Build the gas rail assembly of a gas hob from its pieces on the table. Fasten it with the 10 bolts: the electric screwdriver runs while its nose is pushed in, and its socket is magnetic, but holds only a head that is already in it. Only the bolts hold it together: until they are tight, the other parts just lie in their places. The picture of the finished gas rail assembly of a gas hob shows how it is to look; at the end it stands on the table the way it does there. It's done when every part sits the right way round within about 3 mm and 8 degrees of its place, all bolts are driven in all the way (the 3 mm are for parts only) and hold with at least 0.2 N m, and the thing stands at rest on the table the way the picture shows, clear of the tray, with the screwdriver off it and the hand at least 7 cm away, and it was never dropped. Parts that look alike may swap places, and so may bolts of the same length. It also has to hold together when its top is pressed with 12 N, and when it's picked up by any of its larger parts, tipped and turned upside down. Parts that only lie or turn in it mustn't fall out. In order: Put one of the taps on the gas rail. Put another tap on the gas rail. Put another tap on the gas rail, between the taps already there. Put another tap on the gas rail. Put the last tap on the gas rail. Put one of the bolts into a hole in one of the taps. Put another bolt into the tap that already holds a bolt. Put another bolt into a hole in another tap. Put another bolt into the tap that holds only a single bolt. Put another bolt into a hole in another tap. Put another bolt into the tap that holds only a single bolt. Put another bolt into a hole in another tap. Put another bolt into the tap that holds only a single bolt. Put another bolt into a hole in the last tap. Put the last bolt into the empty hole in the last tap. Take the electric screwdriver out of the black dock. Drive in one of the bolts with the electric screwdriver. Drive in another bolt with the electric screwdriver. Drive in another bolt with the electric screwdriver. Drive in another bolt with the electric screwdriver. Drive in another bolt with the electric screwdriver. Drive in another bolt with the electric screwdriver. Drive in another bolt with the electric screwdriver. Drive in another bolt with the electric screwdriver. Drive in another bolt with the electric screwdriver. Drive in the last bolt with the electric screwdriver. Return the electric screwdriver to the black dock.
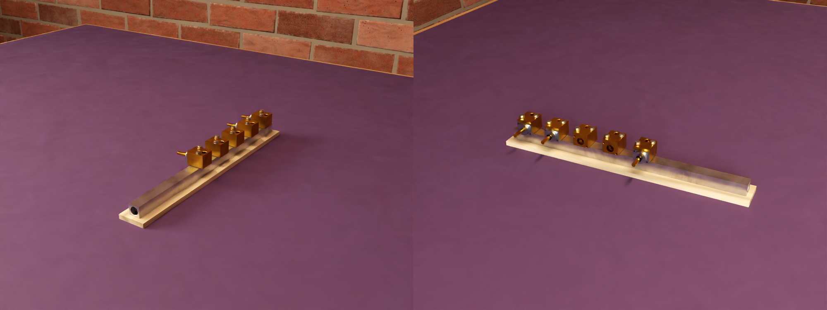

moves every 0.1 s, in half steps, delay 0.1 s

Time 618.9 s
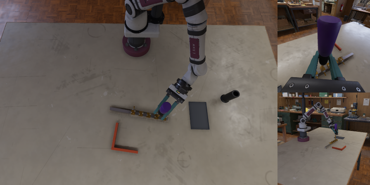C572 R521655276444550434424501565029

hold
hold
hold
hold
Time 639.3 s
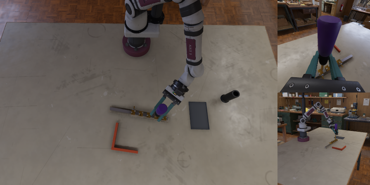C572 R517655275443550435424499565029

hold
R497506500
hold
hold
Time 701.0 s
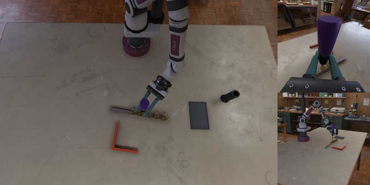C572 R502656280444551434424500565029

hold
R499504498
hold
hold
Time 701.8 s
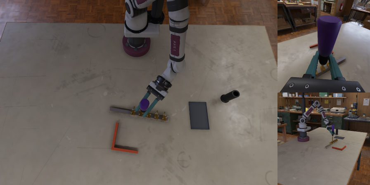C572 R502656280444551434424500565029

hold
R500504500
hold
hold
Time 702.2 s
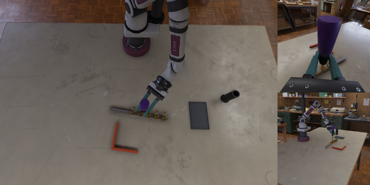C572 R502656280444551434424500565029

hold
hold
hold
hold
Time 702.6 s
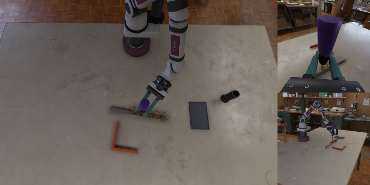C572 R502656280445551434423500564029

hold
hold
hold
hold
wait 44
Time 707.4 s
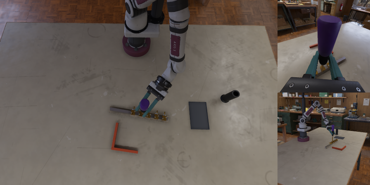C572 R502656280444551434424500565029

hold
hold
hold
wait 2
R497502500500500497500
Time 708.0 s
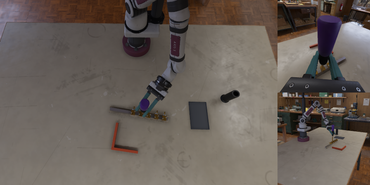C572 R502656280444551434424500565029

R494498502501500494500
R488496502498500488500
R477500503495500478500
R468506505493502469500
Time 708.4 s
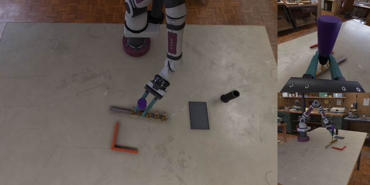C572 R500656280448554433424506564029

R465508505495502468500
R467508506495502471500
R469508507496504475500
R474506506499504483500
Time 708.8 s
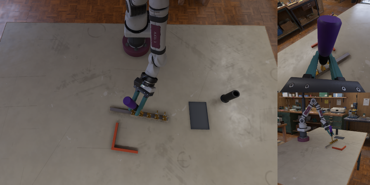C572 R494658281464562430428529563029

R485502504499502493500
R497496503
R503490500500500503500
R507482497499498511500
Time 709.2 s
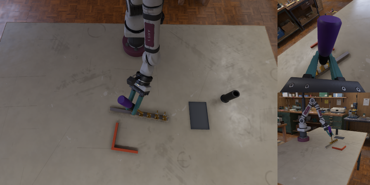C572 R491658282466564431431533564029

R517472492500498528500
R523472487502498544500
R523480481508500548500
R519488479511502540500
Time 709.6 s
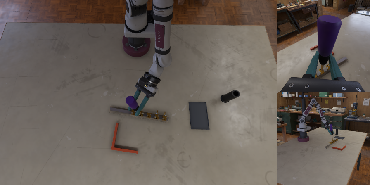C572 R494653280453555431424515563029

R509494485509502524500
R501498492
R497498497501500502500
R500498500500500500500
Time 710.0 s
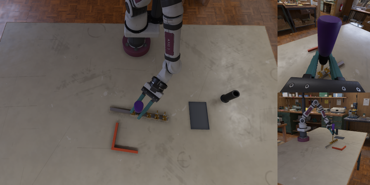C572 R496652277444551434424500565029

hold
R500500500
hold
hold
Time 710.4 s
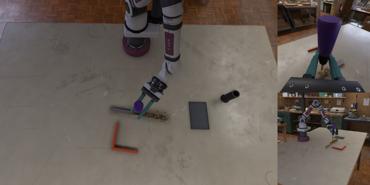C572 R496652277444551434424500565029

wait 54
R505498503
R512500508
R513502510
R507504505
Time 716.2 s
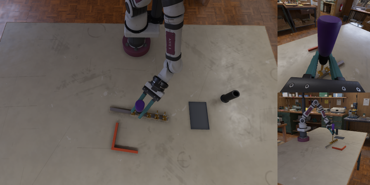C572 R497652278444551434424500565029

hold
R500500500
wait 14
R500500500
R500502500
R500502500
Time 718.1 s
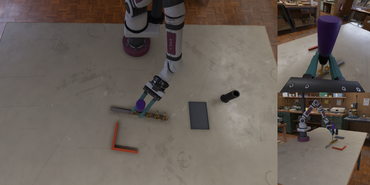C572 R498653278444551434424500565029

R501502502
R501502502
R500502500
R500504500
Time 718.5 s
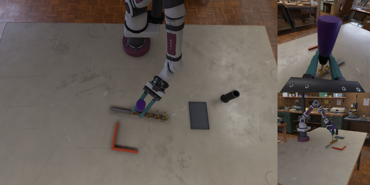C572 R498653278444551434424500565029

R499508498
R499510498
hold
R498504501
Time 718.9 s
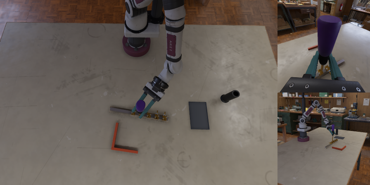C572 R498654278444551435424500565029

R498504501
hold
R500506500
hold
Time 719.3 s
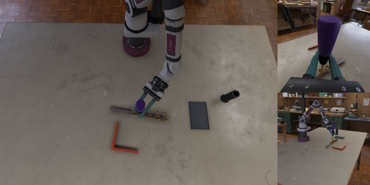C572 R498654278444551434424500565029

hold
hold
hold
R500502500
